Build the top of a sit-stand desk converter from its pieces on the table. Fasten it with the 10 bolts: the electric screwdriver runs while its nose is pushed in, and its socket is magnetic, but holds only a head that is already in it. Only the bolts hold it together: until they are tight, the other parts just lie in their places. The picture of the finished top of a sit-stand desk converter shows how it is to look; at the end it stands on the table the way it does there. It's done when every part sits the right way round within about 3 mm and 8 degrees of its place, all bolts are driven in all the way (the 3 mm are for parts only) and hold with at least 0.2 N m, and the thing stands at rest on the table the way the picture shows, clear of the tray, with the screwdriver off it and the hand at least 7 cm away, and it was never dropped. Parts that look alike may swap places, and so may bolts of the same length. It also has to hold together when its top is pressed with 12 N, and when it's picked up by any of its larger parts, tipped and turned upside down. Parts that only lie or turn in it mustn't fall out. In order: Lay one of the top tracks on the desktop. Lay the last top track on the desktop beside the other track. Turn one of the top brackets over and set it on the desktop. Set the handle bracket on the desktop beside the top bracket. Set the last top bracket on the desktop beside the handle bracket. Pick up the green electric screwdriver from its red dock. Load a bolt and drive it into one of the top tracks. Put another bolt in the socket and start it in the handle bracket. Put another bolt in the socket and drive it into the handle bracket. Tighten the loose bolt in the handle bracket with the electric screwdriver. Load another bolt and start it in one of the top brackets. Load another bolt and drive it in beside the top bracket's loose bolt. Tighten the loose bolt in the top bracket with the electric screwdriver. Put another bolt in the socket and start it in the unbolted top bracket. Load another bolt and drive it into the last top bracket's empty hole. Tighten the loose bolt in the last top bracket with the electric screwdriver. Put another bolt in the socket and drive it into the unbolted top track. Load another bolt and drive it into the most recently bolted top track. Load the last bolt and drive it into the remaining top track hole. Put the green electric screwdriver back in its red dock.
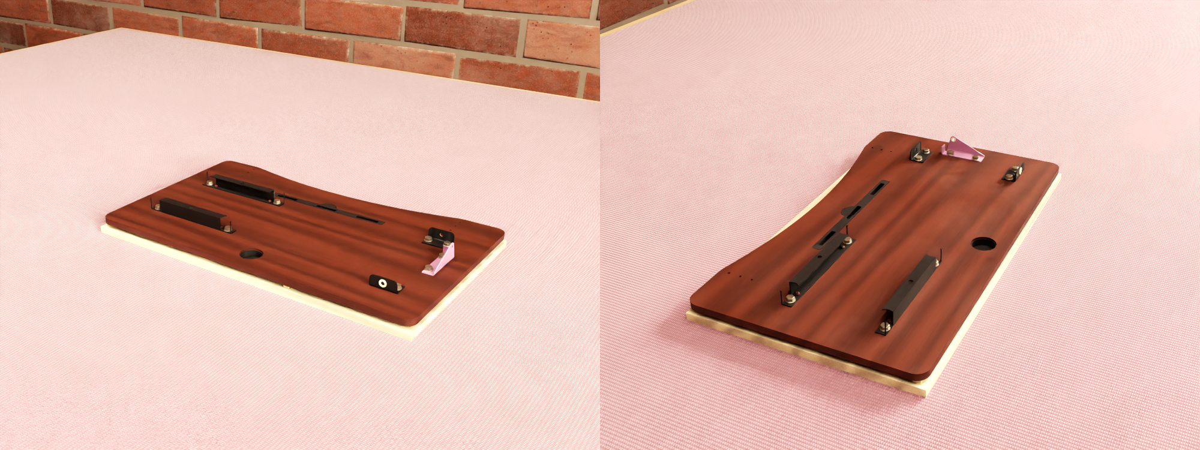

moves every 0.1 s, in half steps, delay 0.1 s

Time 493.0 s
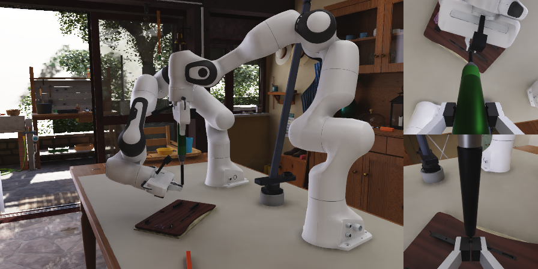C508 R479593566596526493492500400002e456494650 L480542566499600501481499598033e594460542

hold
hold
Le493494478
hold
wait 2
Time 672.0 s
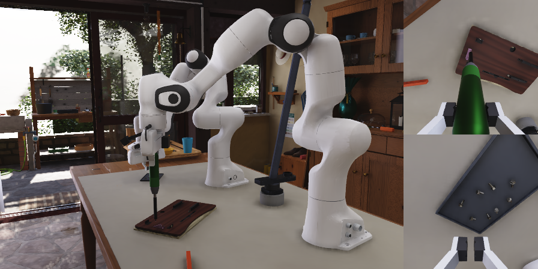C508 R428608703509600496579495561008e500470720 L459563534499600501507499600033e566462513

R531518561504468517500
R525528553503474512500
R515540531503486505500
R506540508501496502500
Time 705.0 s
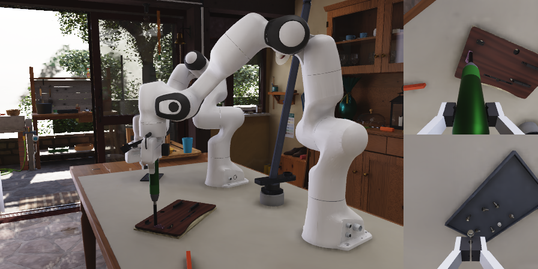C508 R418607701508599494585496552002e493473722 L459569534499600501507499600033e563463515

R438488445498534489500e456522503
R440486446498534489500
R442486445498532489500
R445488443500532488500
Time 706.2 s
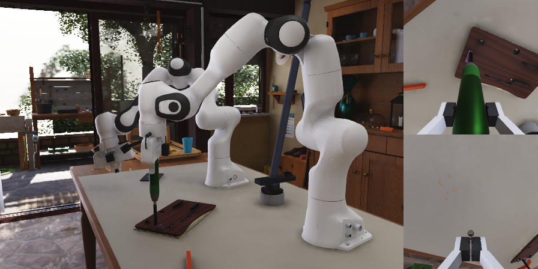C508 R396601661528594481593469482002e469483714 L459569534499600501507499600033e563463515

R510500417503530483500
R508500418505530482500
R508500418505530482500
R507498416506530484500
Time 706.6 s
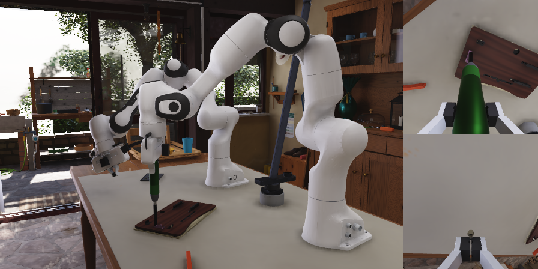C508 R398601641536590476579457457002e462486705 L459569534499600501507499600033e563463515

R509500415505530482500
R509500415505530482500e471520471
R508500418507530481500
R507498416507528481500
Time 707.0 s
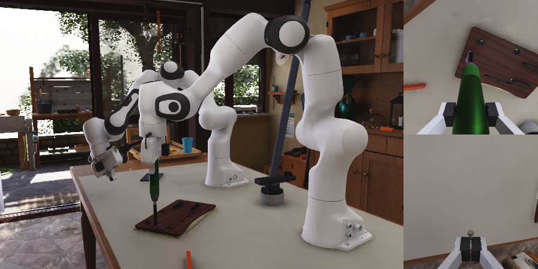C508 R400601623542586471560450438002e456489698 L459569534499600501507499600033e563463515

R509500415508528480500
R509500415510528482500
R509500415510528482500
R510500417508528480500
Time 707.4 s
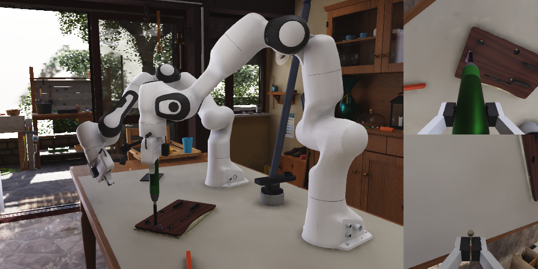C508 R402601604548581467537448423002e451494689 L459569534499600501507499600033e563463515

R514500419510526479500e480526463
R519500423510526479500
R528500426510526479500
R538502434512526478500
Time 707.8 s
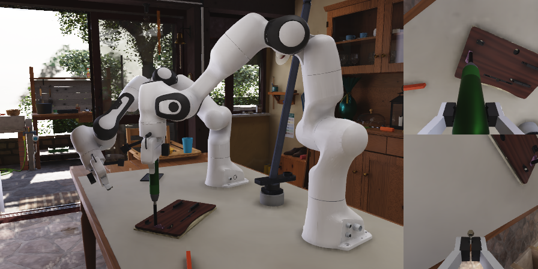C508 R406601588554576463512450414002e447498680 L459569534499600501507499600033e563463515

R543502438512526478500
R552504444512524478500
R560506449513524477500
R566506454513524477500e501500483
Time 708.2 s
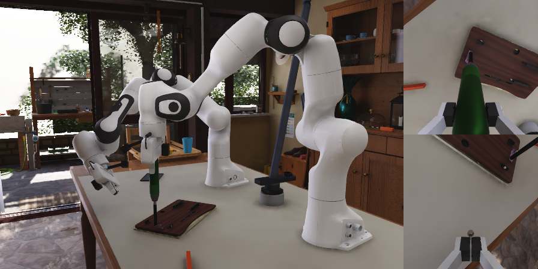C508 R417602575559570460486460410002e447499674 L459569534499600501507499600033e563463515

R570506457513524477500
R570506457513522477500
R571506455515520476500
R571506458515522476500
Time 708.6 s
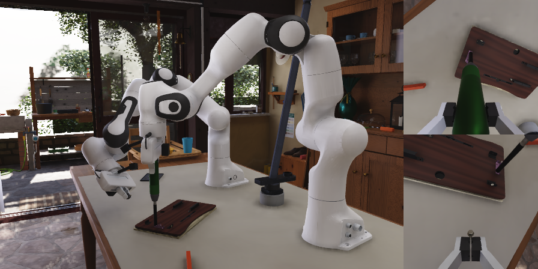C508 R432603566564563457465474410002e448499670 L459569534499600501507499600033e563463515

R573506459515522476500
R573508459516520477500e498510482
R572512457516518477500
R563522461511514481500
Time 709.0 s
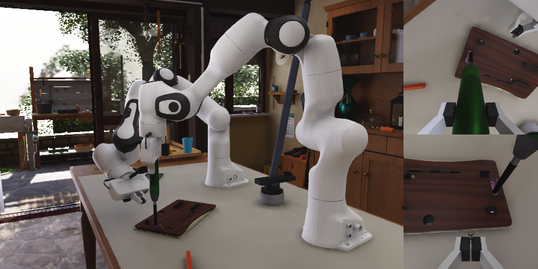C508 R448605557568557454447493415002e448501665 L459569534499600501507499600033e563463515

R556534465506508487500
R538542475503504493500
R528538481502502499500
R515526490
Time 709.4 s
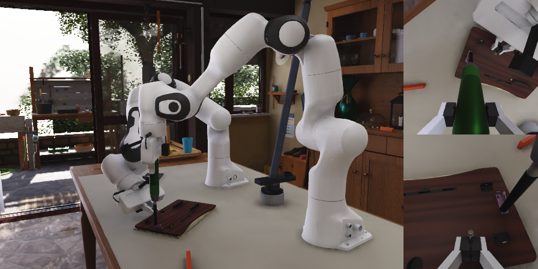C508 R457613551570554453444500417002e446507659 L459569534499600501507499600033e563463515

R505514497
R498506501
R500504500
R500506500
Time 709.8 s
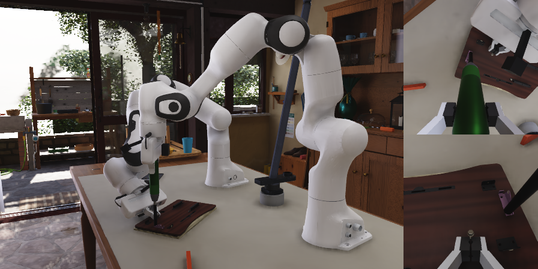C508 R458615550569555453444499417002e446508659 L459569534499600501507499600033e563463515

R500506500
L500494500
L500486500
L500472500
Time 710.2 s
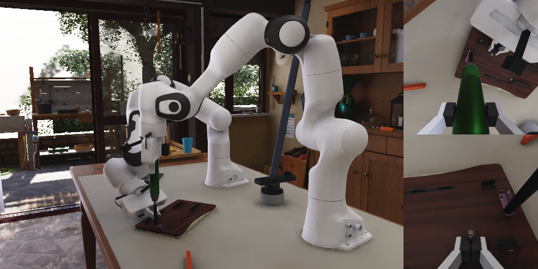C508 R458615550569555453444499417002e446508658 L459568534499600501507499600033e563463515

L498460501
L498442501
L497422499
R500496500 L486410500
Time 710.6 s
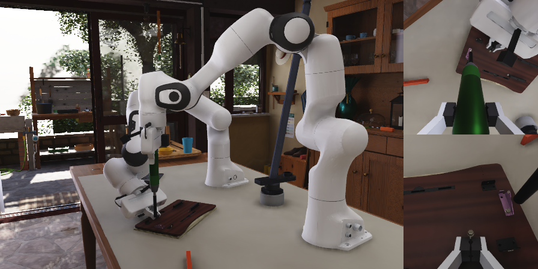C508 R458615550569555453444499417002e446508658 L459557534499600501507499600033e569461517

R498482501 L468410499
R489464502499502498500 L446430498
R475454502497500495500 L427454498
R459454481491500487500 L428478500
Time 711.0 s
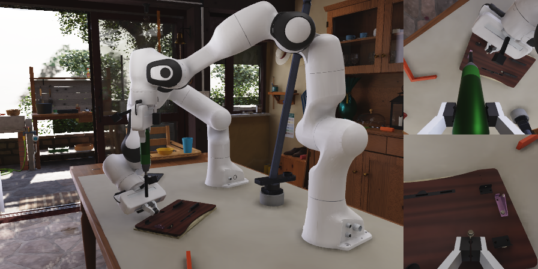C508 R456610551569554452443499418002e446506660 L450543534499600500507500600033e567462516

R449458452486500478500 L442488500
R447464437482500473500 L467494498499500503500
R444466434481500474500 L487498499
R452472445483500478500
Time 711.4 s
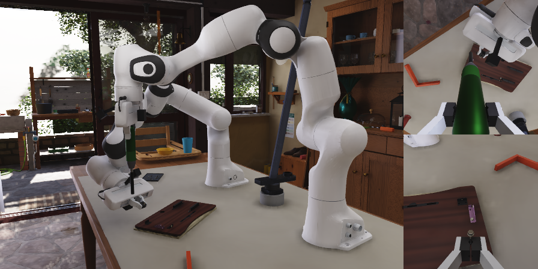C508 R446601541576538448444500417002e444512659 L440540533499600500507500600033e557467513

R466480460488500482500
R480490477493502490500
L500498500
hold
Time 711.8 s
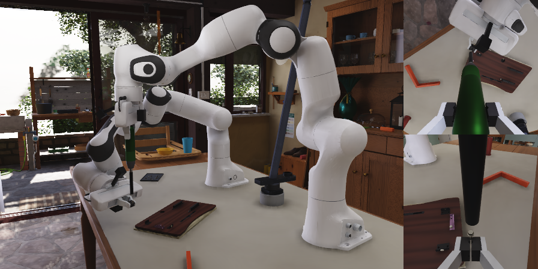C508 R439597533580526446444500417002e443523654 L440541533499600500507500600033e557467513

hold
hold
R500500500
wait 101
R500498500 L500498500500496500500
R498492501 L500496500500486500500
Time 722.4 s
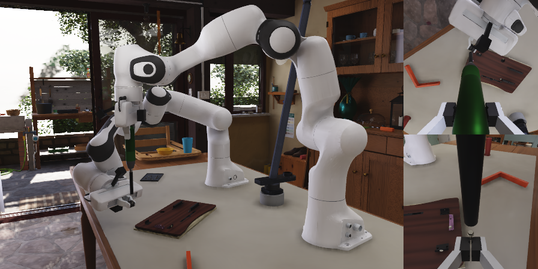C508 R440597533580526445443500418002e442523655 L440541533499600500505500600033e557467513

R496484501 L500496500500476500500
R496482501 L500496500500470500500
R498484501 L500498500500474500500
L501498502500486500500
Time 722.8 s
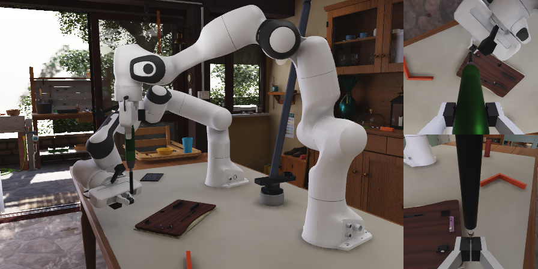C508 R439594533580526445443500418002e443521655 L440540533499600500486500599033e557467514

L501498502500496500500
R500500500
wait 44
L499500498
L497504499
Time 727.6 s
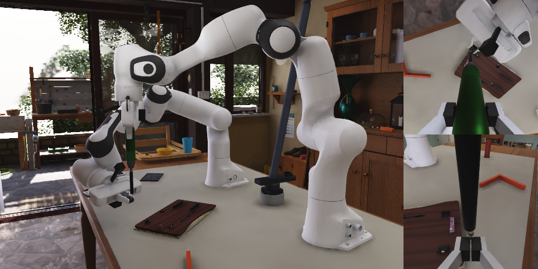C508 R439594534580526445443500418002e443520655 L440540533499600500484500599033e557467514

L497506499
hold
hold
hold
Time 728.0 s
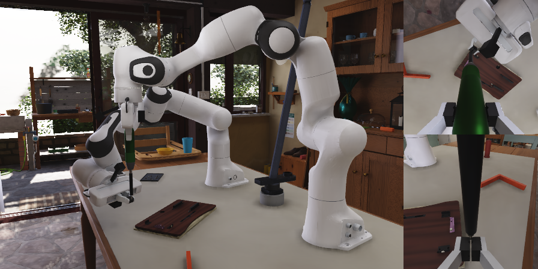C508 R439594534580526445443500418002e443520655 L440542533499600500484500599033e556467514

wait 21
L500500500
L500502500
L500506500
L500506500
L500506500
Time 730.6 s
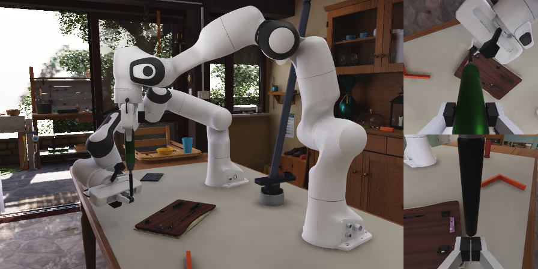C508 R439594534580526445443500418002e443520655 L440543533499600500484500599033e556467514

hold
hold
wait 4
R500498500499500498500
hold
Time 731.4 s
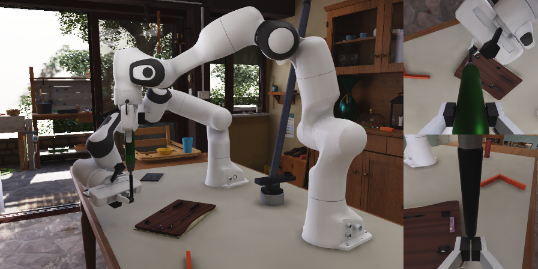C508 R439594534580526445443500418002e443521655 L440543533499600500484500599033e556467514

R500498500
hold
hold
hold
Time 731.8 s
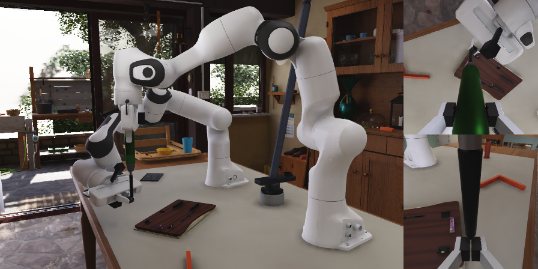C508 R439594533580526445443500418002e443521655 L440543533499600500484500599033e556467514

hold
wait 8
L500500500500504500500
L500502500500516500500
L500502500500522500500
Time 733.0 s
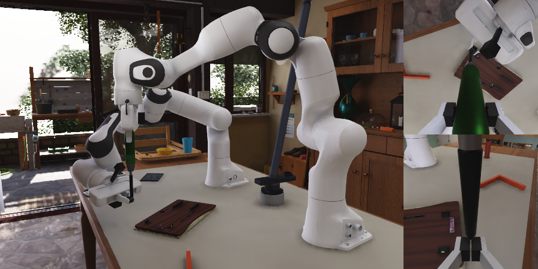C508 R439594533580526445443500418002e443521655 L440543533499600500485500599033e556467514

L500500500500514500500
L500500500500500500500
L500502500500484500500
L500502500500472500500
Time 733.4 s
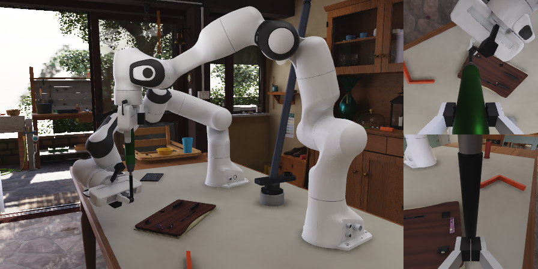C508 R439594533580526445443500418001e443521655 L440543533499600500493499600033e556467513

L500500500498468501500
L500500500500468500500
L500500500500468500500
L500502500500468500500
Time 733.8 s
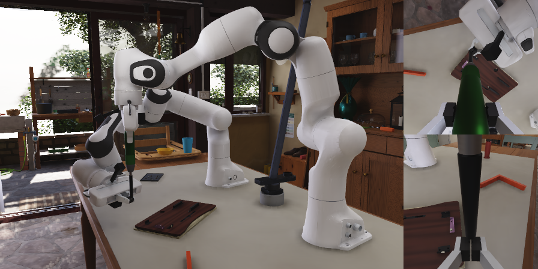C508 R439594533580526445443500418002e443521655 L440544533499600500472500596033e556467514

L500502500500470500500
L500502500500474500500
L500502500500484500500
hold
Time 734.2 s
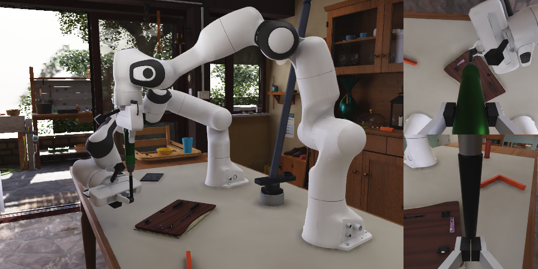C508 R439594534580526445443500418001e443521655 L439544534499600500450500586033e556467514

hold
hold
hold
hold
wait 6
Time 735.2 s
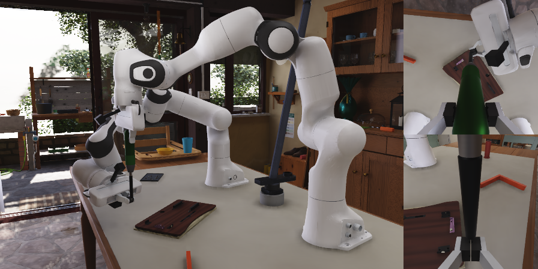C508 R439594533580526445443500418001e443521655 L439544534499600500449500586033e556467514

hold
hold
hold
hold
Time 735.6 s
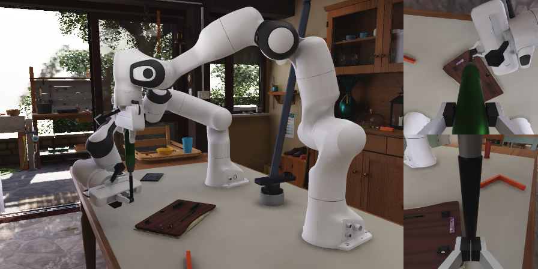C508 R439594533580526445443500418001e443521655 L439544534499600500449500586033e556467514

hold
hold
hold
hold
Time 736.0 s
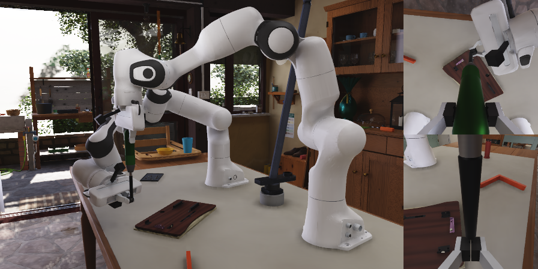C508 R439594533580526445443500418001e443521655 L439544534499600500449500586033e556467514

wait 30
R500500500500500500516
hold
hold
L500498500
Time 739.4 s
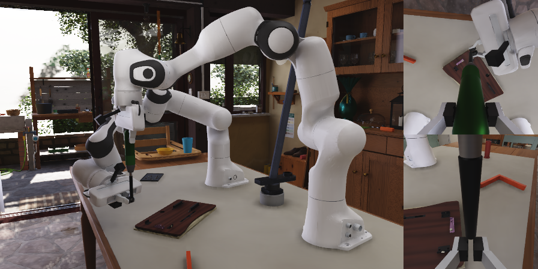C508 R439594533580526445443500418018e443521655 L440544533499600500449500586033e556467514

hold
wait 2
R500500500 L500496500
hold
hold
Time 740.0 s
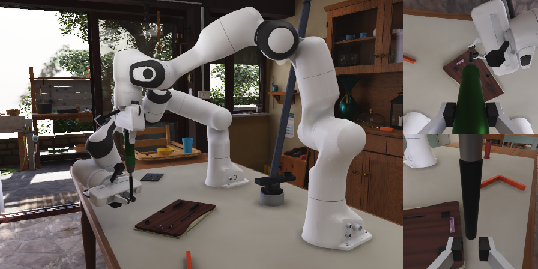C508 R439594533580526445443500418018e443521655 L439544533499600500449500586033e556467514

hold
hold
R487496509
R468490524e494500520
R452486546504502502500
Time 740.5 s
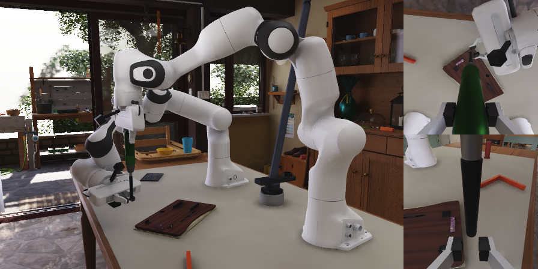C508 R437593535580526445444500417018e443521656 L439544533499600500449500586033e556467514

R452488565509502503500
R463496582516502506500 L514506500
R480506597523504509500 L537518497
R493510603527506511500 L562530495
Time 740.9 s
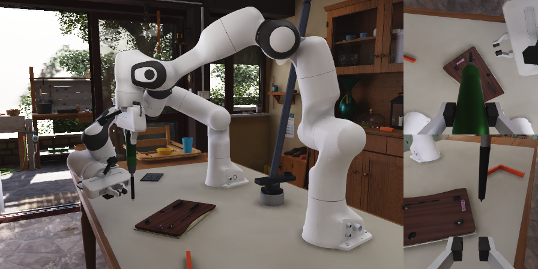C508 R428592552577535447441506419018e443511666 L443546533499600500449499586033e559466515

R496512603528506513500 L579540493
R498512602528506513500e531428540 L585546494
R496512603529506515495 L584548493
R497512605529508515500 L562546493
